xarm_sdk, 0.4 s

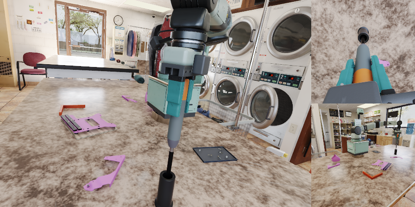R 300 540 262, 0 0 -100, 87 50 0, 30. Camera 500 835 371, -42 -86 -28, -91 41 10
arm.set_servo_cartesian([300.4, 539.7, 262.0, -180.0, 0.0, 119.8])
arm.set_gripper_position(272)

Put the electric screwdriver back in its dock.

arm.set_servo_cartesian([301.4, 539.2, 225.4, -180.0, 0.0, 119.8])
arm.set_gripper_position(0)
